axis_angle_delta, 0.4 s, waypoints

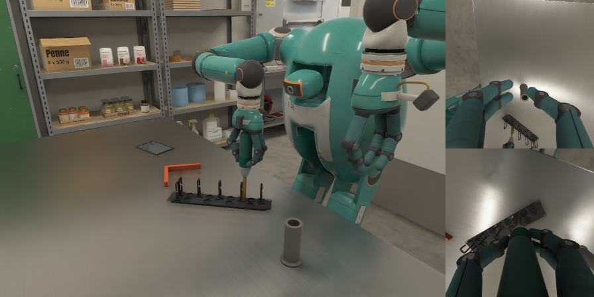R 400 49 905, 4 -2 -100, -34 94 -4, 27, tips 0 -22 145, 12 21 146, -12 21 146. L 424 433 1041, 0 0 -100, 100 0 0, 22, tips 0 20 145, 12 -19 147, -12 -18 146. Base. Camera 883 732 1259, -48 -80 -36, -85 52 -2

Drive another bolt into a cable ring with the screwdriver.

right position: 0.0 -0.1 -0.6; rotation: 0.55 0.82 -0.14 0.1; gripper: 1.2; thumb: 0.0 2.7 -1.2; index: 0.0 -2.1 -0.8; middle: 0.0 -2.1 -0.8
left position: 0.0 0.0 0.0; rotation: 0.77 0.62 0.15 0.5; gripper: 2.2; thumb: 0.0 -0.1 0.0; index: 0.0 0.0 0.0; middle: 0.0 0.0 0.0
base: 0.0 0.1 0.0
